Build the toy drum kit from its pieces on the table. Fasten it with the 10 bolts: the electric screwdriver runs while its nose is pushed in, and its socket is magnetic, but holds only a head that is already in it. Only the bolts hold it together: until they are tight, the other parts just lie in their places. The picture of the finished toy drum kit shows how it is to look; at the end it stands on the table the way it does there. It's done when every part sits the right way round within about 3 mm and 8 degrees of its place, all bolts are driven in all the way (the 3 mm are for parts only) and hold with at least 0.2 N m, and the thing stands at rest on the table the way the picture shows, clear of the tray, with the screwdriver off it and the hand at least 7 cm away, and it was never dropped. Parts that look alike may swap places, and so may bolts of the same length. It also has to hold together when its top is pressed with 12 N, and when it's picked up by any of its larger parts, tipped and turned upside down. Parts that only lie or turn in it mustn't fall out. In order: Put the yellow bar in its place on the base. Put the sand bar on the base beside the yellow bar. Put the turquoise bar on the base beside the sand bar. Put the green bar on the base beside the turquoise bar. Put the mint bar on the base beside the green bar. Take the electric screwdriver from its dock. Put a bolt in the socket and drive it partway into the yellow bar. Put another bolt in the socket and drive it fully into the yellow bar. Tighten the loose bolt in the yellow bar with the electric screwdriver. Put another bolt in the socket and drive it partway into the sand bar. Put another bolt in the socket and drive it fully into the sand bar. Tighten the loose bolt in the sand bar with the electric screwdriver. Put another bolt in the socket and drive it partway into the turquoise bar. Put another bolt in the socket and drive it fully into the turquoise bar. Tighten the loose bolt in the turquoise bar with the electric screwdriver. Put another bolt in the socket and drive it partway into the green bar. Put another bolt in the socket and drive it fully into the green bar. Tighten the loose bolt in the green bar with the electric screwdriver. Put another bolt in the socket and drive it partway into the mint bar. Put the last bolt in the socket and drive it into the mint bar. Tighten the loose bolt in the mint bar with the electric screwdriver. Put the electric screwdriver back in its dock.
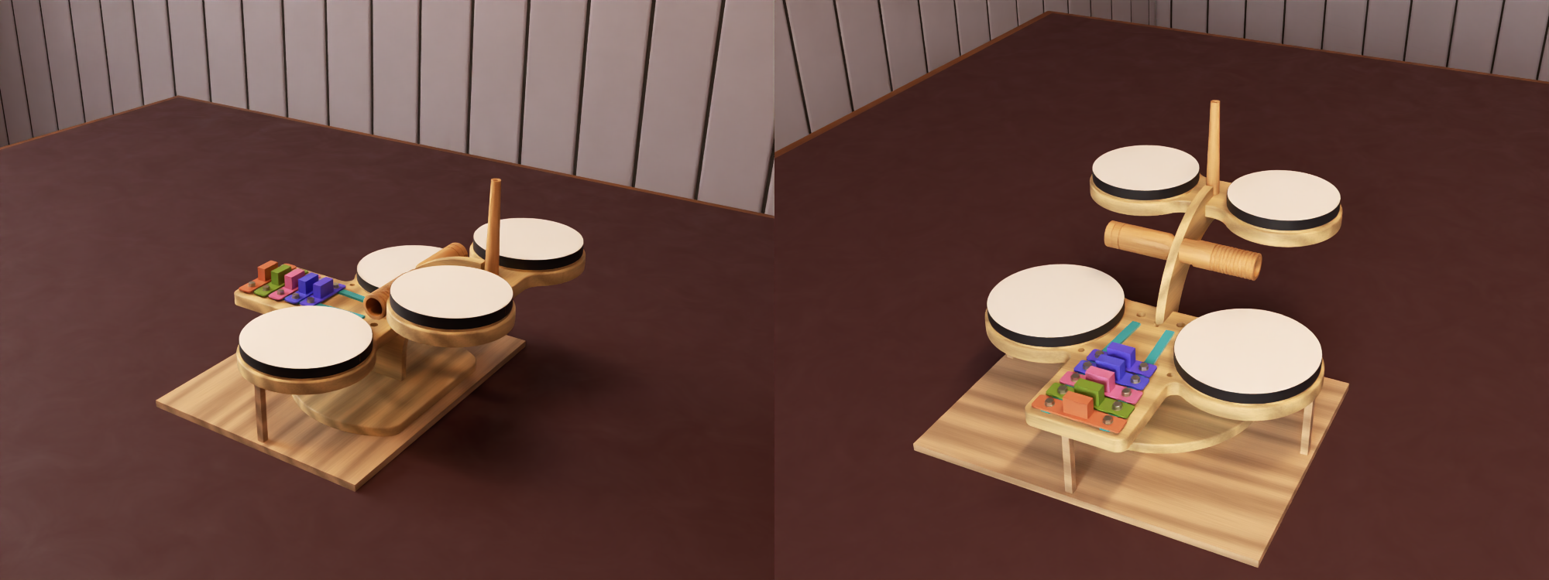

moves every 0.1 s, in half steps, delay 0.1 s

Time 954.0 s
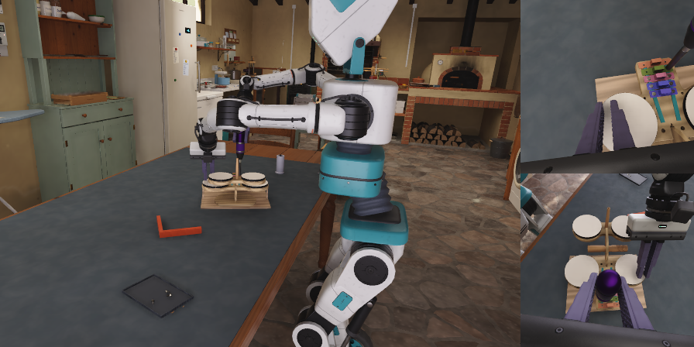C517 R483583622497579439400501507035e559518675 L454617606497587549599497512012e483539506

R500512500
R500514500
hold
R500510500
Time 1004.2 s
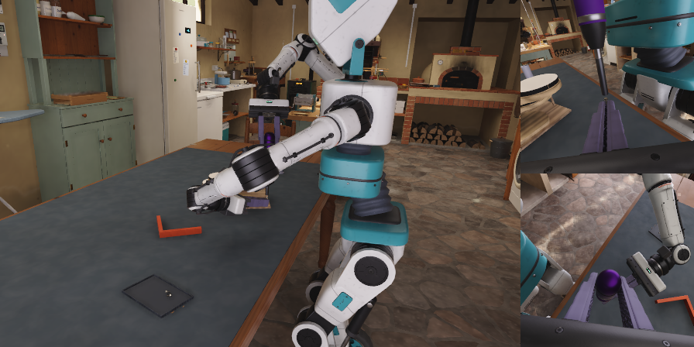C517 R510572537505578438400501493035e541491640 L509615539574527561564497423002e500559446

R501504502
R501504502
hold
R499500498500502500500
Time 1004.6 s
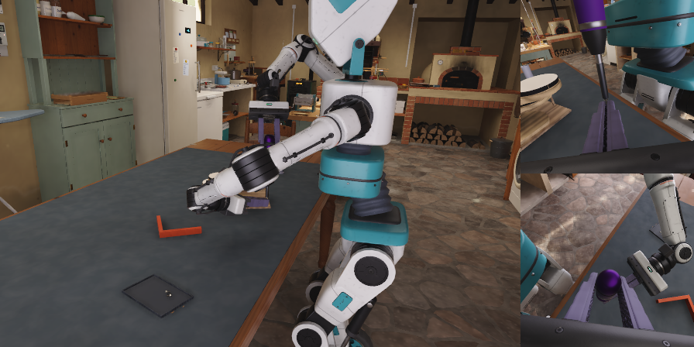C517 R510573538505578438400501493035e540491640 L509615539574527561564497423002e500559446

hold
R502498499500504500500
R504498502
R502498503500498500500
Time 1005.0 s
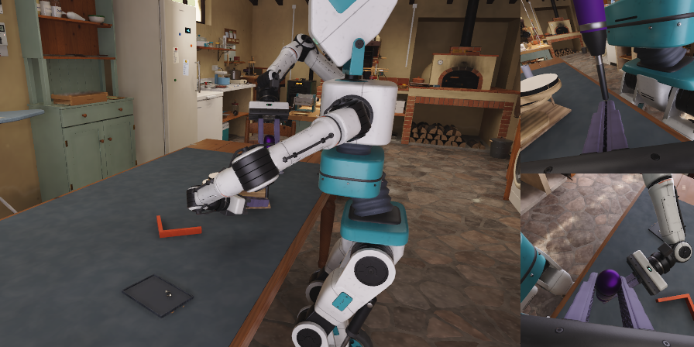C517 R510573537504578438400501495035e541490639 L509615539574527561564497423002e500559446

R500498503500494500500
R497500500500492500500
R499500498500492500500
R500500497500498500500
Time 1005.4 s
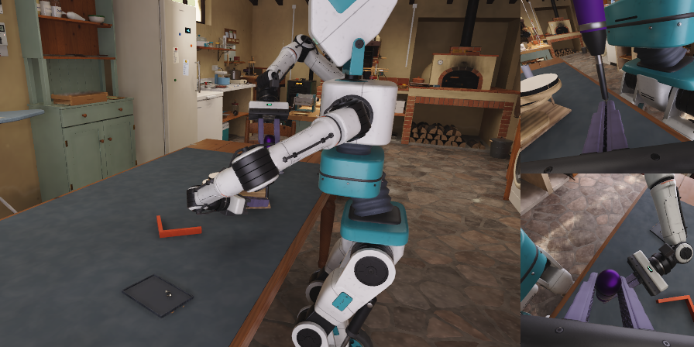C517 R510574538507578438400501491035e539492640 L509615539574527561564497424002e500559446

R503500498500508500500
R503500500500514500500
R501498504500518500500
R498498504500516500500
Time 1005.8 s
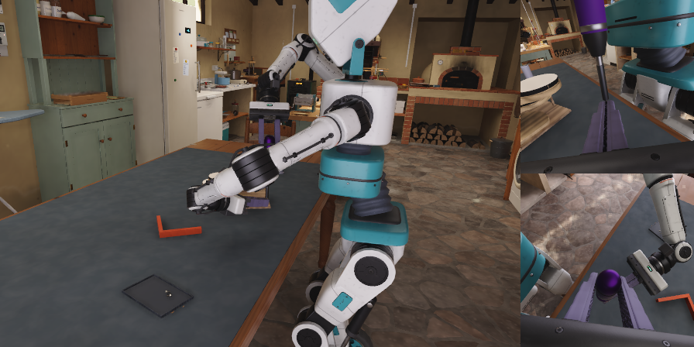C517 R510574537503578438400501496035e541490639 L510615539574527561564497423002e500559446

R496498501500510500500 L500500500
R497498500502502499500
R499498498500494500500
R503498500500490500500
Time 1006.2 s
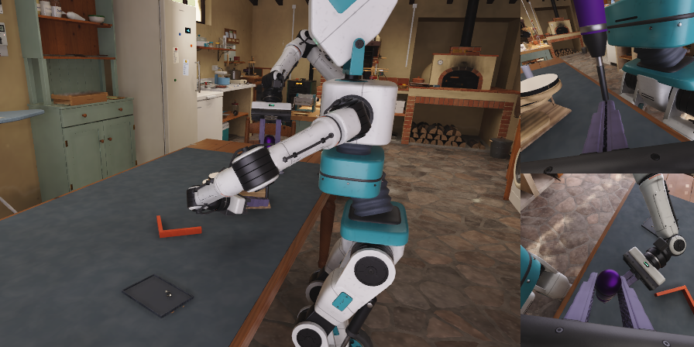C517 R510574538499578438400501503035e543487638 L509615539574527561564497424002e500559446

R501498502500490500500
hold
hold
hold
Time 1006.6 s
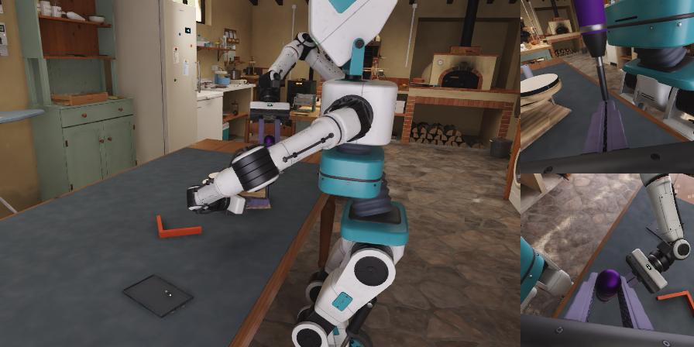C517 R510574538503578438400501497035e541490639 L510615539574527561564497424002e500559446

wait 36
L500502500500500500514
L500502500500500500511
hold
hold
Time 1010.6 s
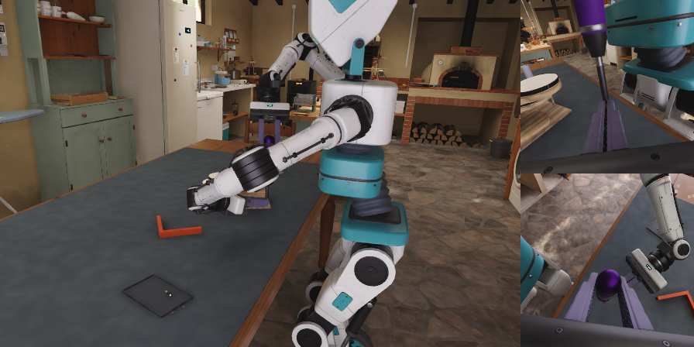C517 R510574538503578438400501497035e541490639 L509615539574527561564497424013e500560447

hold
hold
R500496500 L499500498
R501484502 L491502492
R496472508 L480498487498500501500e506508498
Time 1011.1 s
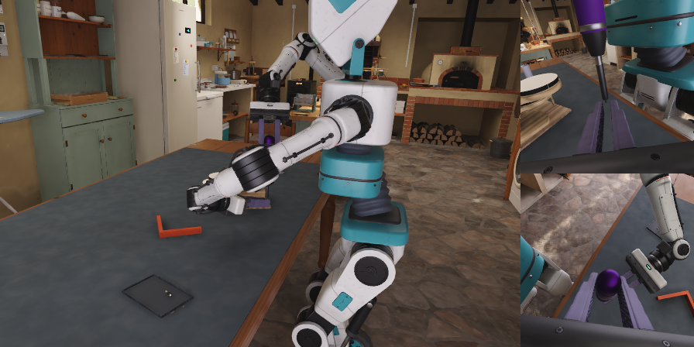C517 R510574538503578438400501497035e542489639 L509616539574527561564497423013e500560447

R485460531 L474476495493500500500
R476456558500502500500 L472452506487498500500
R465456578 L472426523484496499500
R460460587498504501500 L477412532480494500500
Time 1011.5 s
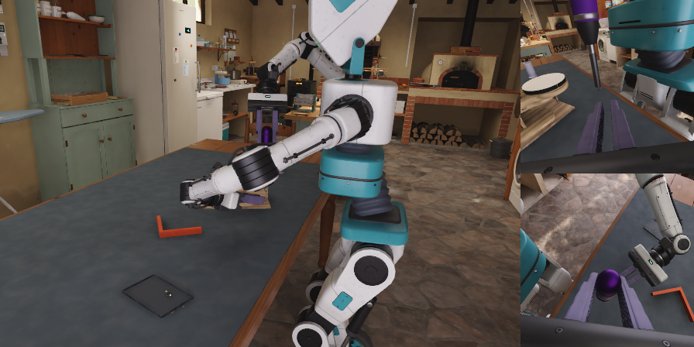C517 R506565546502579438400501498035e547490648 L503608538573531560565492425013e500556446

R458470591 L475408536478494501500
R459480595500504500500 L473410540478494501500
R457490596 L469414545476492501500e471446529
R456498599500504500500 L464420552472488503500
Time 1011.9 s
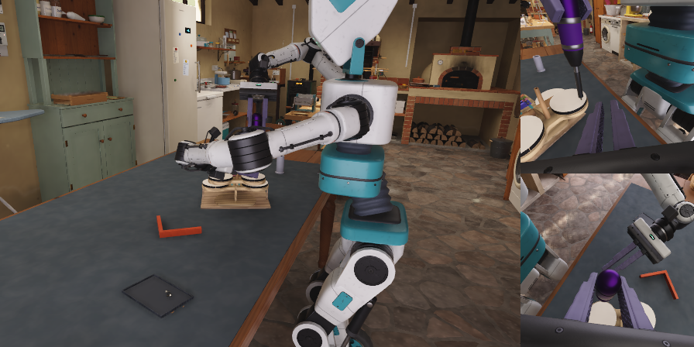C517 R497559567501578438400501501035e553495659 L498588547570542557569481430013e495545450

R456504599500504500500 L458430558469486505500
R455508598500504500500 L454440566468482507500
R456514595501504502500 L449456572466478511500
R457520594501504502500 L443472577465474513500
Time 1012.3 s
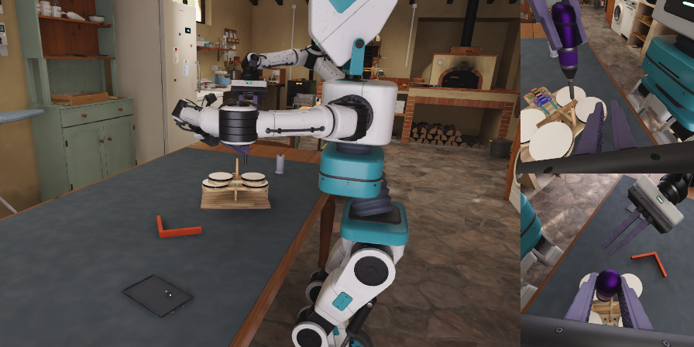C517 R487561588499578438400501503035e555502665 L488574560562558553577469445013e488532463

R456528592500504500500 L437488584467470517500e480436584
R458536591500504500500 L434504586473468520500
R460544587502504499500 L435524583477466522500
R464548579503504500500 L438542578481466524500
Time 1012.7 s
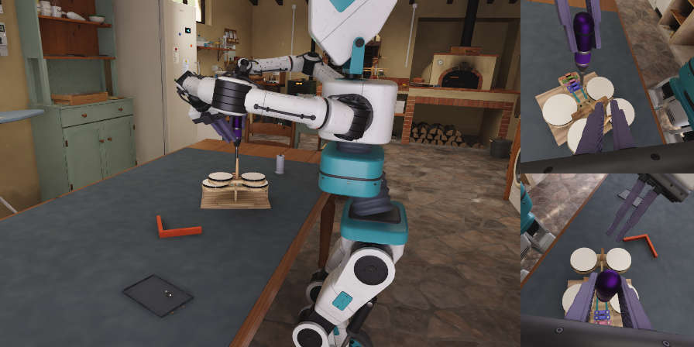C517 R479566606498578438400501505035e554507668 L477571576545575549589468467013e484523478

R472546560501504502500 L443560572487468522500
R481540541 L448574564493472520500e501492559
R490532520 L453586554497476520500
R496522505 L458590548499478518500
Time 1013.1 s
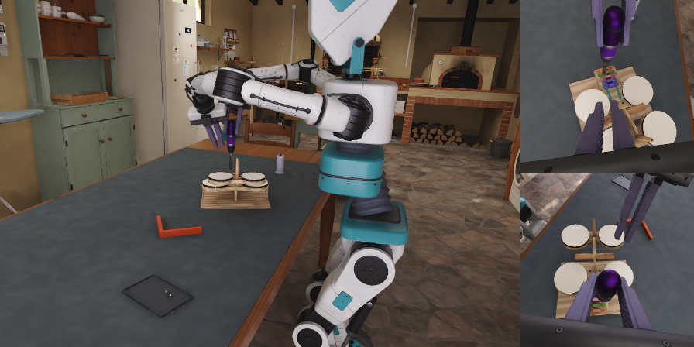C517 R473578620496578438400501508035e551515669 L463585594518586547598482494013e484520496

R499510498 L466596542501482514500
R502502499 L469596538501484514500e499532543
L472588533502486513500
L479576525503490510500
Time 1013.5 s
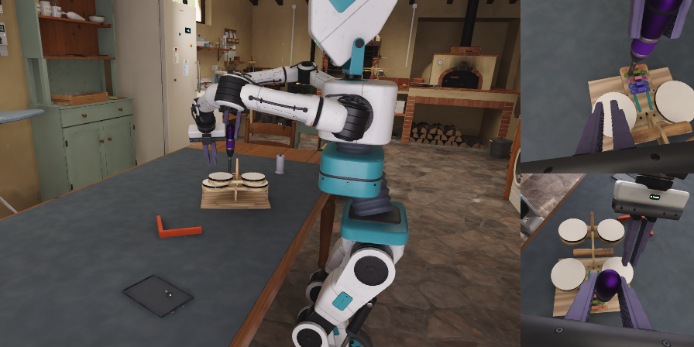C517 R473580620496579438400501508035e550515669 L456605604503588548599493507013e484527506

L490558513502494506500
L497538502
L500520500
R500496500 L500512500
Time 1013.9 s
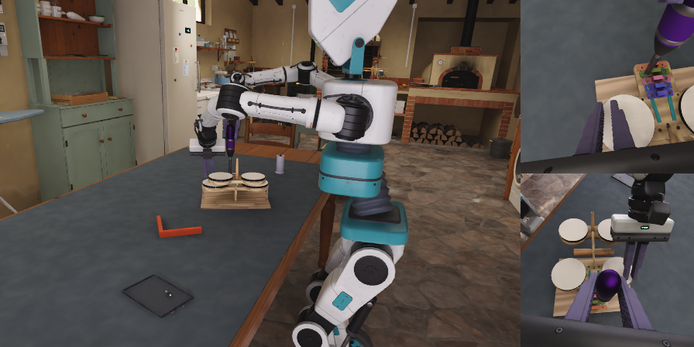C517 R473580620496579438400501508035e550516669 L454616606498587549599496511013e484532509

L500512500
L502512499
L502510499
L502510499
